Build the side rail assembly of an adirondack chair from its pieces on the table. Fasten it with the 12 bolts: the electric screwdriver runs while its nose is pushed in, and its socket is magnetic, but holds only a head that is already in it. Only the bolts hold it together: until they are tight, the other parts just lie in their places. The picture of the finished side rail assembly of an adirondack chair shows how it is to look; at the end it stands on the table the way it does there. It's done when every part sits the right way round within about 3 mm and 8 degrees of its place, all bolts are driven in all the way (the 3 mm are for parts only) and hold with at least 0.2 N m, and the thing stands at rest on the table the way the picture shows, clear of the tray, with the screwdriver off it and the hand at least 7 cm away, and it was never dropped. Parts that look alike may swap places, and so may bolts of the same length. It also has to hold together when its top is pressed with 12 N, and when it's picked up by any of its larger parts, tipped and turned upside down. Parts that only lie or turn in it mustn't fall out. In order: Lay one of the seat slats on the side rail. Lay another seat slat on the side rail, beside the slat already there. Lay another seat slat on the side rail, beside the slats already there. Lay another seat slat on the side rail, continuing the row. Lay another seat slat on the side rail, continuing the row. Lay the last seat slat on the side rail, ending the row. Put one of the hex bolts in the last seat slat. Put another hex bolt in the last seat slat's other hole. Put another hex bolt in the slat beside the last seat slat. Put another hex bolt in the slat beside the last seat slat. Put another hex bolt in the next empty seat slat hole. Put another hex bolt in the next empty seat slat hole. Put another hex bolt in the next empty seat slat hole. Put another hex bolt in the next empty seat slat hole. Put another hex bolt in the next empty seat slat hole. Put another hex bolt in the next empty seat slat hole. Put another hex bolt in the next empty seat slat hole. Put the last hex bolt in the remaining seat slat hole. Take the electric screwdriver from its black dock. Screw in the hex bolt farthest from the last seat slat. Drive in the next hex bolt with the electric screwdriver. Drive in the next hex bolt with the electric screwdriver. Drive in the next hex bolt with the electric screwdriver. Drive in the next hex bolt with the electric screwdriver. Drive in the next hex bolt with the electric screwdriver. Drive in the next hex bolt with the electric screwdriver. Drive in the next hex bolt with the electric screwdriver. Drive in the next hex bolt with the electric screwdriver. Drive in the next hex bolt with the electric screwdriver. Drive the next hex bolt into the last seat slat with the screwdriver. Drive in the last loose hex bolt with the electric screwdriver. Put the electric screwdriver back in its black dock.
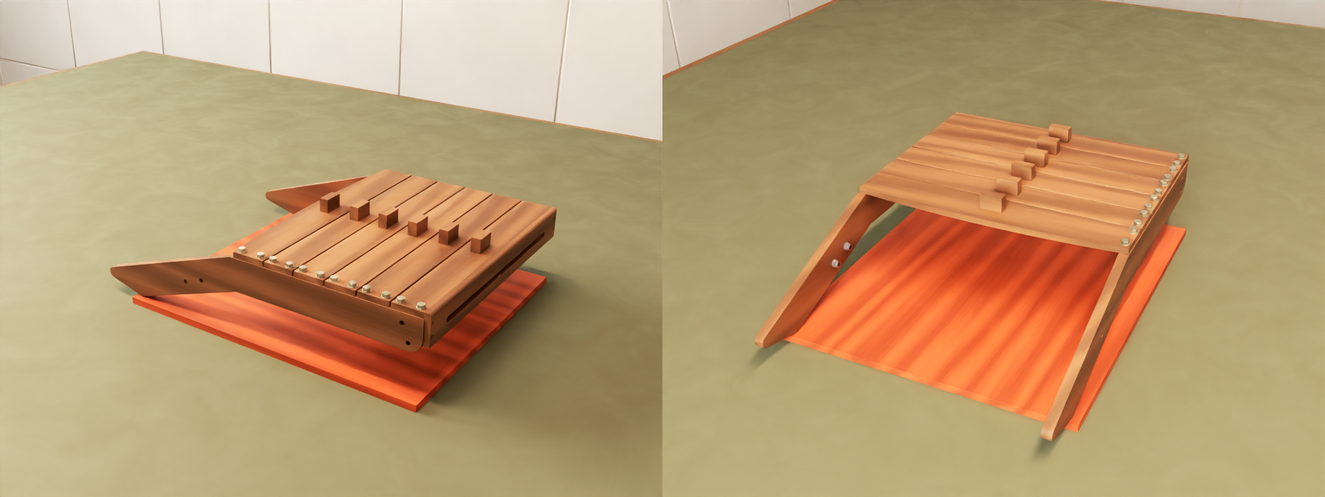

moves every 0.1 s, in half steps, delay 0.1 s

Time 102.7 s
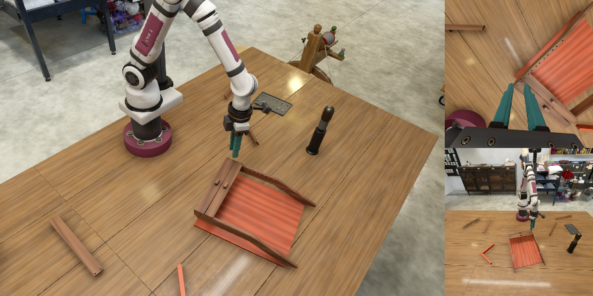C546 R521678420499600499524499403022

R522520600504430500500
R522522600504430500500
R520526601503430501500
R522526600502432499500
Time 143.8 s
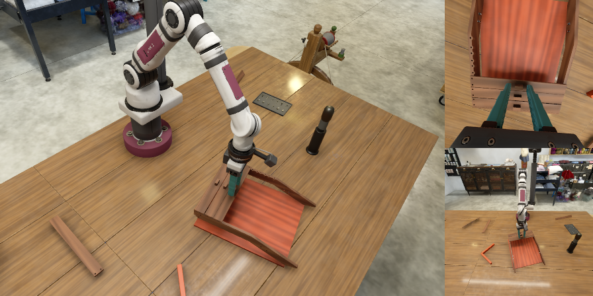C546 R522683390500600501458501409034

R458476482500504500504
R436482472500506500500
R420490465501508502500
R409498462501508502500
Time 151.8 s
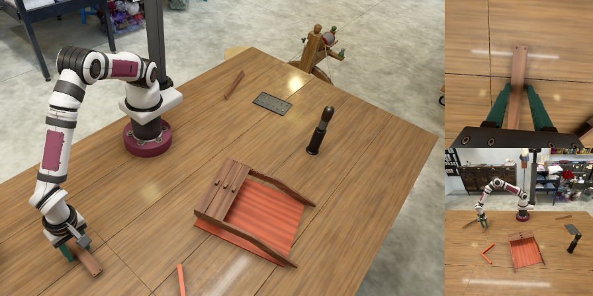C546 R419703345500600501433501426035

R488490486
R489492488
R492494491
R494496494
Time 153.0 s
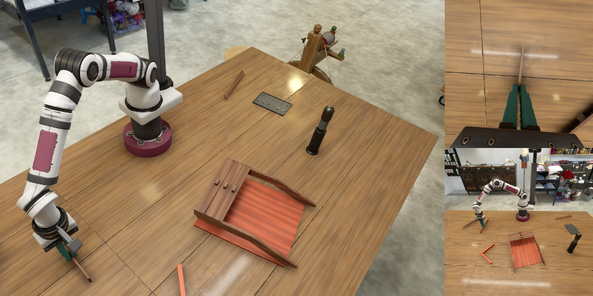C546 R416701342500600501433501426004

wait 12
R500498500
R500494500
R503486501501498502500
R511478507505492502500
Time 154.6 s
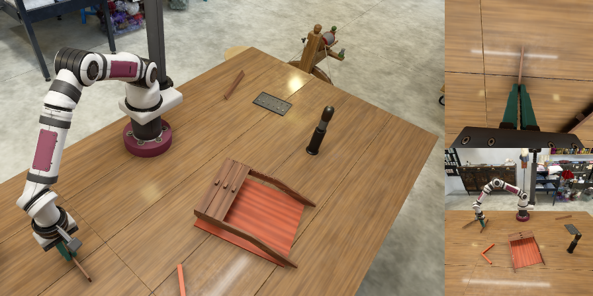C546 R416700342500600501433500426004

R522474518511484503500
R539472528517474506500
R557476539526462509500
R571480552534452508500
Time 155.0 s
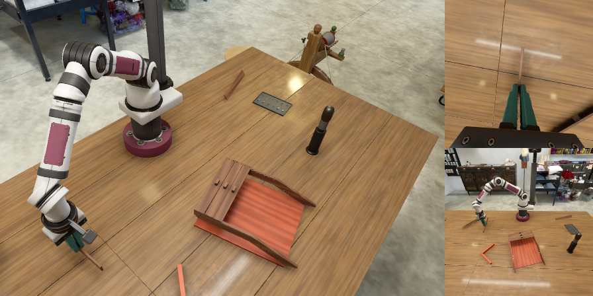C546 R423694346495599509445505417004

R581488562541446507500
R585494565543444503500
R588498565547444498500
R588502565551446496500
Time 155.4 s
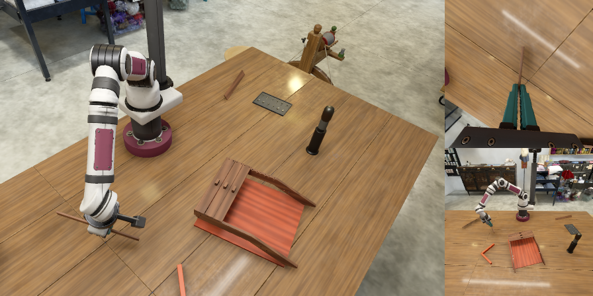C546 R440691359482593532481529406004

R588506565552448494500
R587510564551452489500
R581516558549458489500
R567522549541466488500
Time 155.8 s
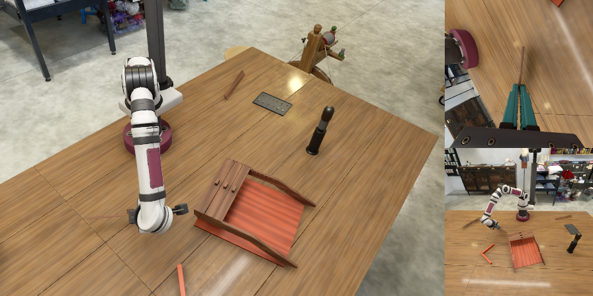C546 R458692372469577555517561423004

R550526540533476488500
R531528526521486493500
R517528513511492496500
R507522505
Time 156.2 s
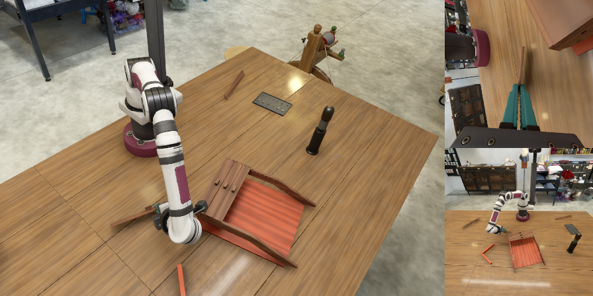C546 R467697379463567564531574440004

R503516501
R502510499
hold
hold
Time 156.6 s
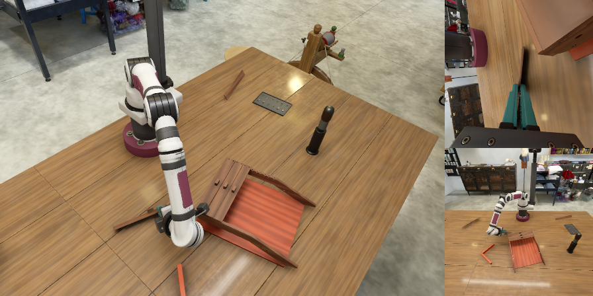C546 R468701379463566565533575442004

hold
hold
hold
R500500500500500500514
R500500500500500500506
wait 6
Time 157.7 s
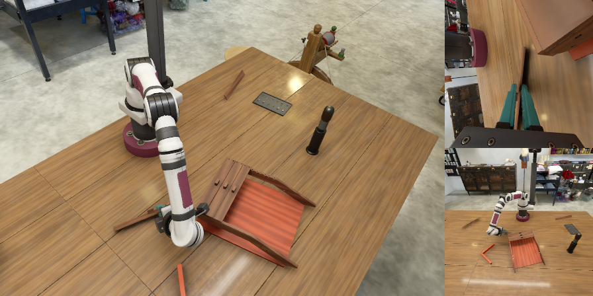C546 R468701379463567565533575442010

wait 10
R502500499
R502500496
R506500490
R509498483
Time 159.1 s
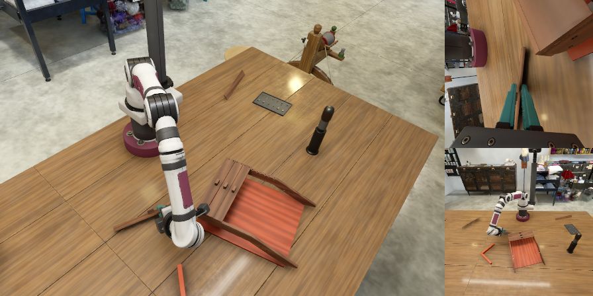C546 R468701379463566565533575442010

R511490480
R510482478498504501500
R508476482492514502500
R502476487486524503524
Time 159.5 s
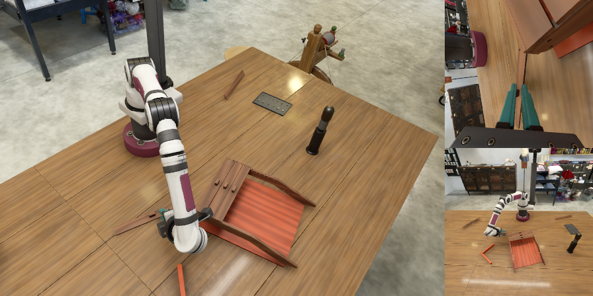C546 R471698374464567565531574440010

R496480493478538506500
R492486498468552509500
R488492502463560512500
R486496503461566513500
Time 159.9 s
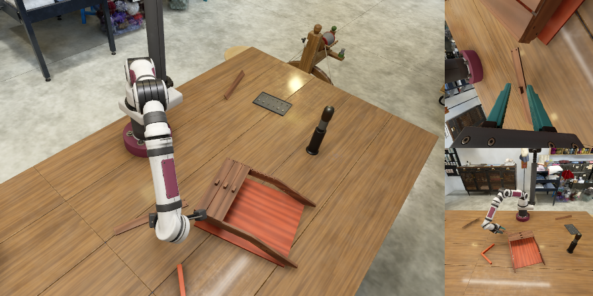C546 R470695373480578559505561421034

R487498505460568511500
R487498505459568512500
R486498503459568512500
R486496503460568511500
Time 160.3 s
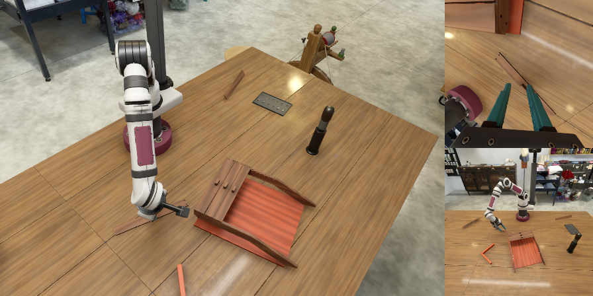C546 R467694375498593538457534416034

R486498503463564512500
R486500503463560512500
R489504504469548511500
R493508504479536507500
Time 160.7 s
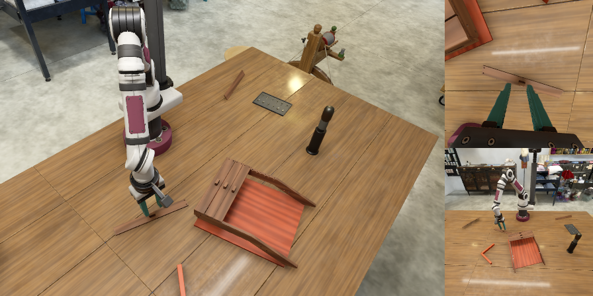C546 R464694376502599510421508439034

R497510502486522503500
R498510501492512502500
R498506501
hold
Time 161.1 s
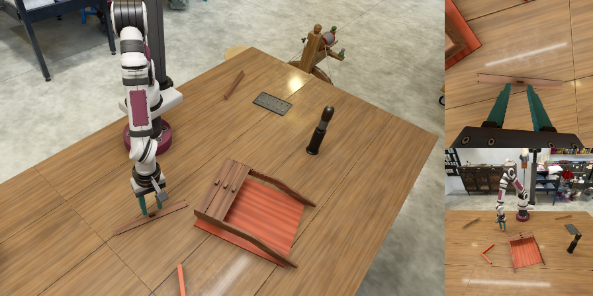C546 R464697376500600501413501451034

hold
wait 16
R500502500
R499506498
R501510497
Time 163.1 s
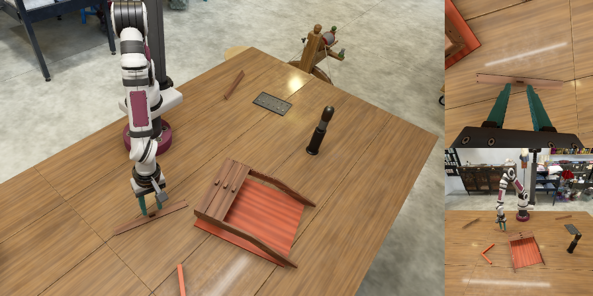C546 R464697377500600501413501451034

R501516497
R498520497
R498520497
R500516500
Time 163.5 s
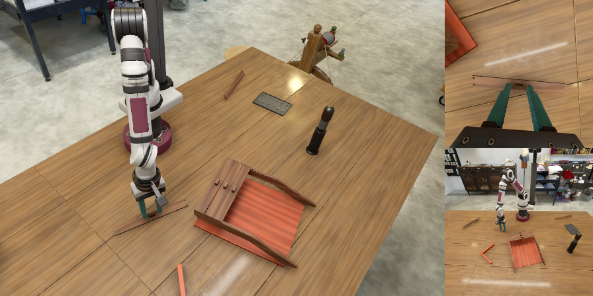C546 R463701376500600501413501451034

R500510500
R500506500
hold
hold
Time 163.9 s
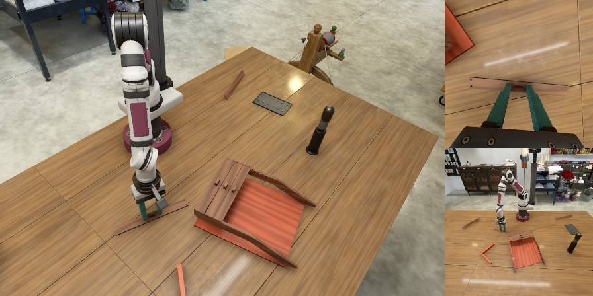C546 R463703376500600501413501451034

R500500500500500500475
hold
hold
hold
hold
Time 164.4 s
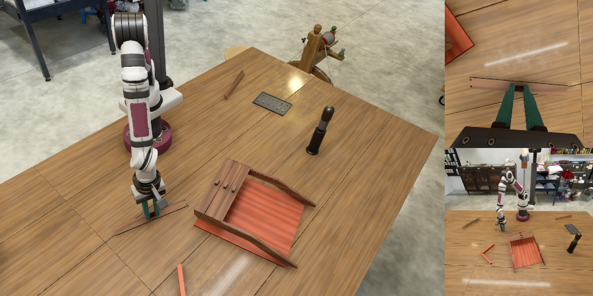C546 R463703376500600501413501451017

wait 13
R500494500
R501486502
R504472502500498500500
R511458503500496500500
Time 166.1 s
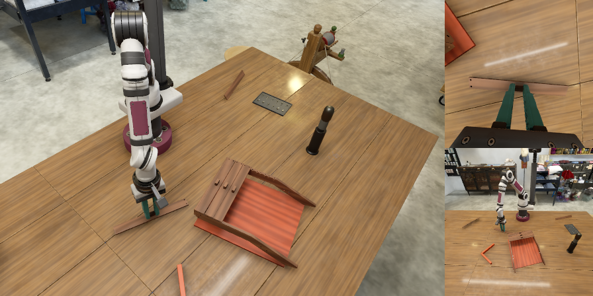C546 R463701376500600501413501451017

R524440502500492500500
R537428504503490501500
R551422508503486501500
R563424510502482499500
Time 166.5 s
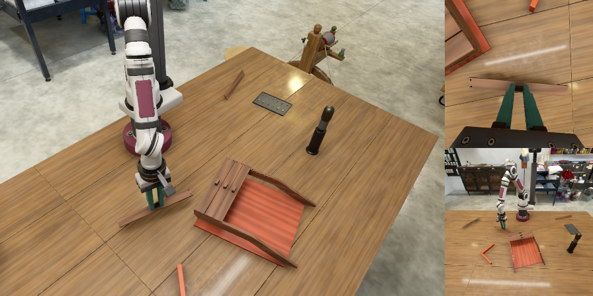C546 R468689377500600500415500447017

R578434511502480499500
R588448512502476499500
R596468515501474497500
R602484518502472496500
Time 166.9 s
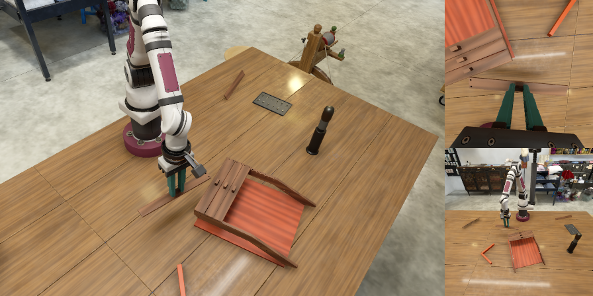C546 R484675379498600500425499434017

R607494518502472496500
R608500517501472497500
R608508517501472497500
R604516517501472497500
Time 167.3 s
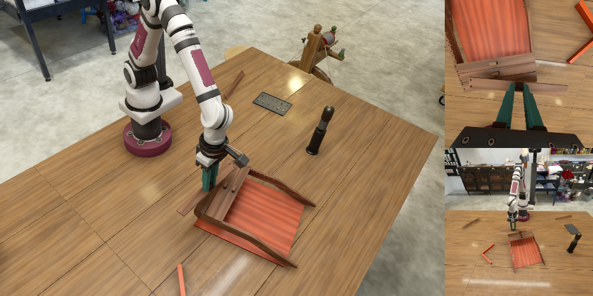C546 R506672383498600500440499420017

R590524513500476496500
R573532511500480496500
R550536506501486497500
R530534504501492497500
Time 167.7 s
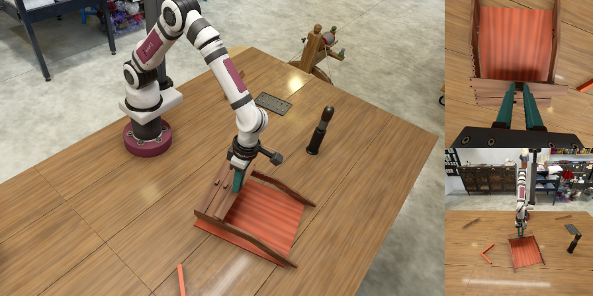C546 R525677386499600500455500411017

R514526501
R505516502
R500508500
hold
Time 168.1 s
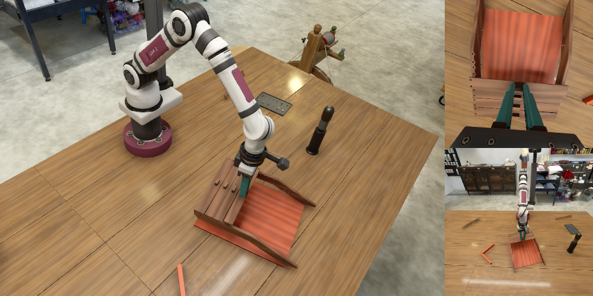C546 R529683386500600501458500409017

R500500500
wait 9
R500502500
R500504500
R500506500
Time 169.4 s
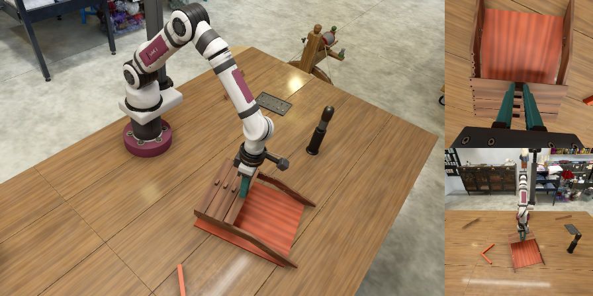C546 R529683386500600501458500409017

R498506501
R498506501
R500506500
R500504500
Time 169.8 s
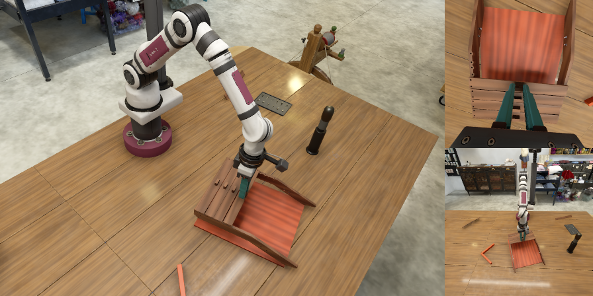C546 R529684386500600501458501409017

R498502501
hold
hold
hold
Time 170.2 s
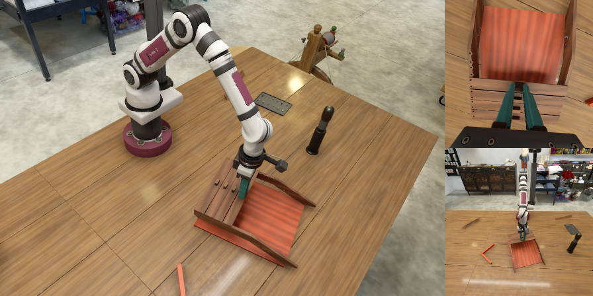C546 R528685387500600501458500409017

hold
hold
hold
hold
R500502500500500500517
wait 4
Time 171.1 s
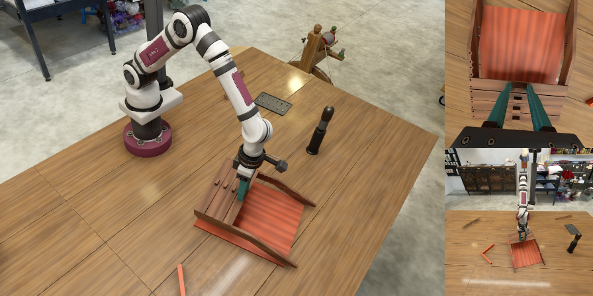C546 R528685387500600501458501409034

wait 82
R500496500
R500492500
R499486503
R501478506500498500488
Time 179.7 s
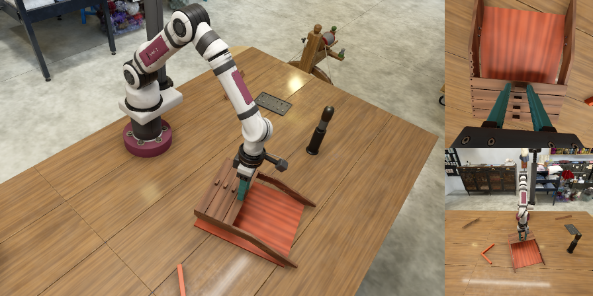C546 R528684387500600501458500409034

R501474522500494500500
R501476543500488500500
R501482566500482500500
R502490589503476501500
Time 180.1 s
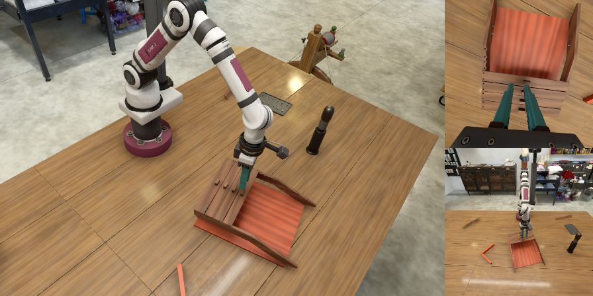C546 R529679393500600500464500407022

R504494604503472501500
R502496609503470501500
R501500612503470501500
R504504613503468501500
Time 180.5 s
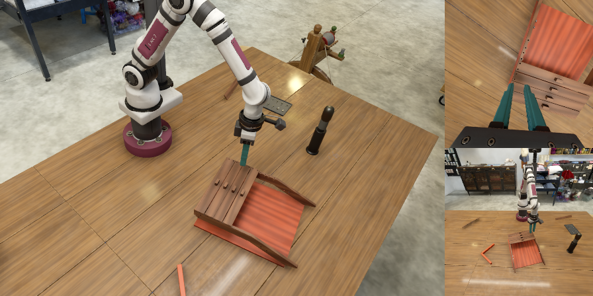C546 R529678415500600500484500401022

R503508611503468501500
R500510610503470501500
R500512610503470501500
R501512612504470500500
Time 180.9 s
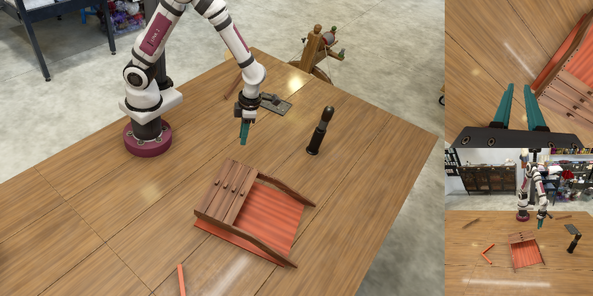C546 R529679439499600499507499400022

R501514612504470500500
R500514610504470500500
R500512610503470501500
R501512612503470501500
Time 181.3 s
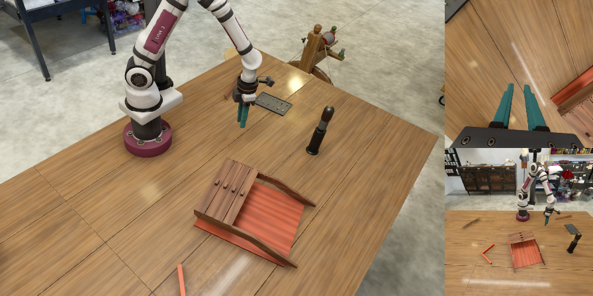C546 R529682459499600499527499404022

R500514613504468500500
R500514613504468500500
R501514612504470500500
R501514612504470500500
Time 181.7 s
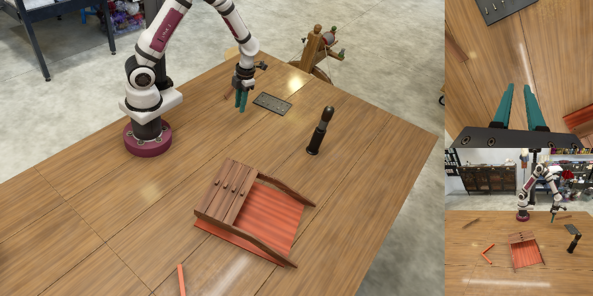C546 R529685486499600498551499414022

R503512611504470500500
R503512611503470501500
R504514613503470501500
R502514614504468500500
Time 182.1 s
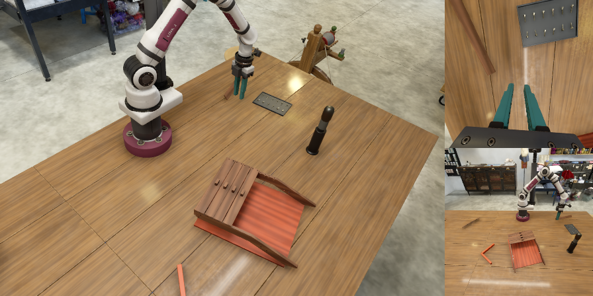C546 R530687507499600498567499425022

R501514612504470500500
R501514612504470500500
R503514611503470501500
R503516606503470501500
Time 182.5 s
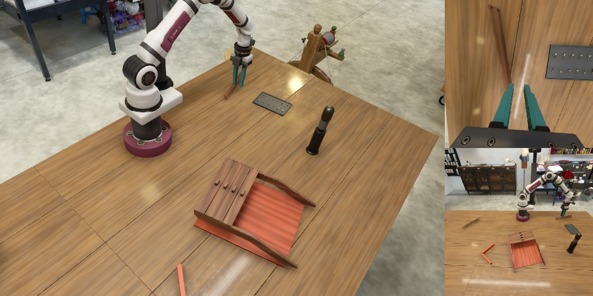C546 R530690533499600498583500445022

R502518593504474500500
R501520575504480500500
R502518552504486500500
R502516529502492499500
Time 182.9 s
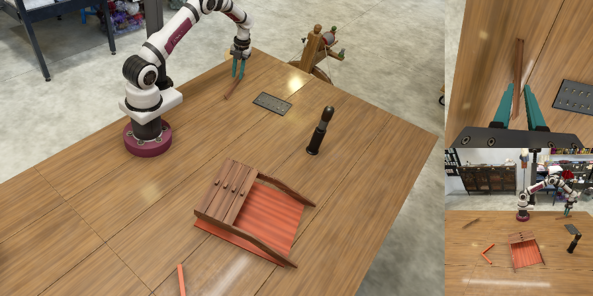C546 R530694551499600498591500460022

R502512512502496499500
R501506506
hold
hold
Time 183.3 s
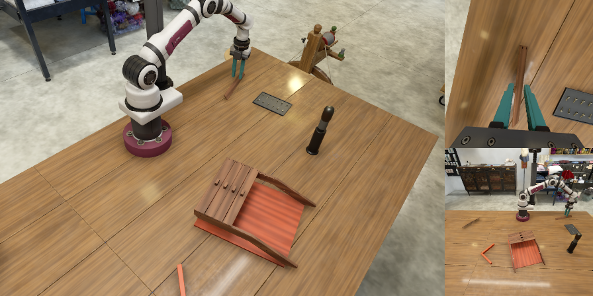C546 R530696554499600499593500462022

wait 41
R500504500
R501510502
R500516504
R499520503
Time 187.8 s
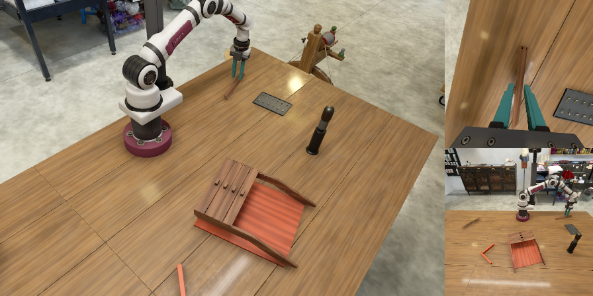C546 R531697554499600499593500462022

R500520500
R500518500
R501512502
R503506501
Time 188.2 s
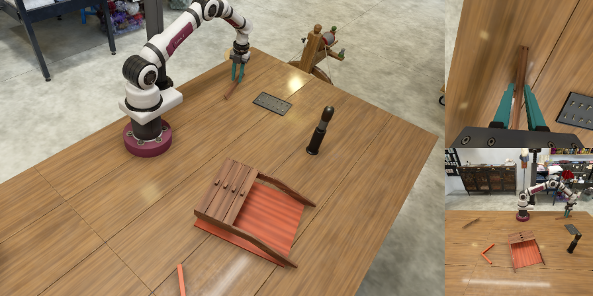C546 R531701554499600499593501462022

R505500497
R510496494
R513492495
R511492496
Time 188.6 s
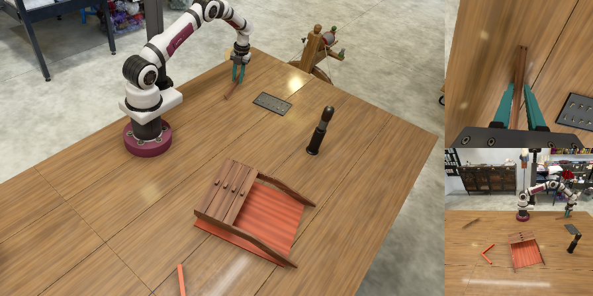C546 R532702554499600499593501462022

hold
R502500499
R500500500500500500478
hold
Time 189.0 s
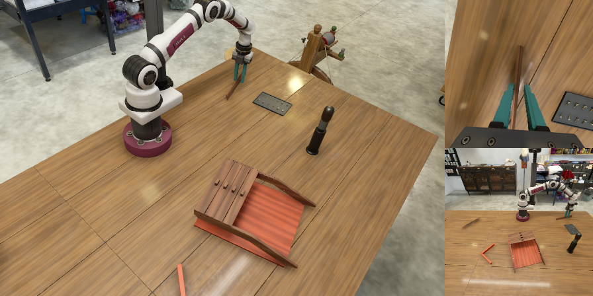C546 R533701553499600499593500462022

R500500500
hold
hold
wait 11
R500496500
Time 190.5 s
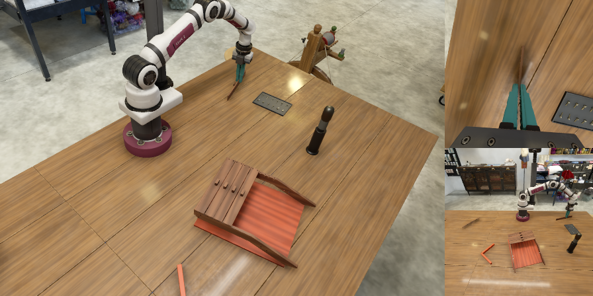C546 R533701553499600499593501462004

R500488500
R500482491501498502500
R498476480501496506500
R495478459500492512500
